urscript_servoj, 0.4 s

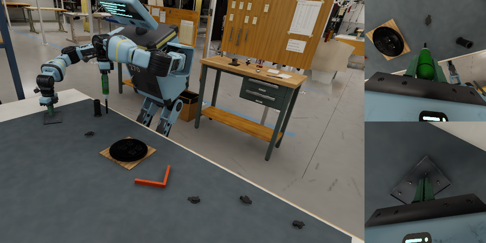R joints 96 42 -90 78 79 -75 95, 563 -297 777, 0 0 -100, -84 -54 0, 2. L joints 123 29 -83 108 101 -97 51, 436 89 1050, -1 -1 -100, -50 -86 1, 33. Torso joints 426. Base. Camera 1107 1060 1466, -73 -50 -47, -61 79 10
servoj([1.6671, 0.7332, -1.5704, 1.3588, 1.3702, -1.3019, 1.6533]) # right
rq_move(251) # right
servoj([2.1540, 0.4990, -1.4511, 1.8896, 1.7697, -1.7005, 0.8888]) # left
rq_move(179) # left
set_torso([0.426])
set_base([0.000, 0.000, 0.0000])

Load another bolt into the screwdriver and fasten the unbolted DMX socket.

servoj([1.6702, 0.7531, -1.5085, 1.4181, 1.4600, -1.3305, 1.6805]) # right
rq_move(255) # right
servoj([2.1553, 0.4988, -1.4499, 1.8893, 1.7713, -1.7016, 0.8890]) # left
rq_move(255) # left
